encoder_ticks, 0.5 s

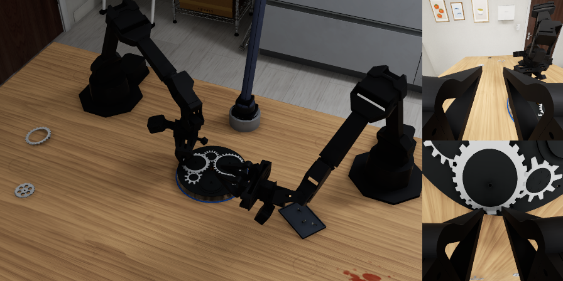R joints 65 26 90 -8 70 137, 268 -88 40, 8 -15 -99, 93 36 2, 26. L joints 25 20 109 107 71 43, 415 103 203, 0 -100 1, -100 0 -10, 30. Camera 1323 502 1231, -66 -31 -68, -41 91 -1
2787,2344,3071,1957,2847,3608,26,2329,2274,3291,3261,2861,2532,30

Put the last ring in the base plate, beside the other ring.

2785,2320,3058,1956,2881,3602,48,2329,2274,3291,3261,2861,2532,30
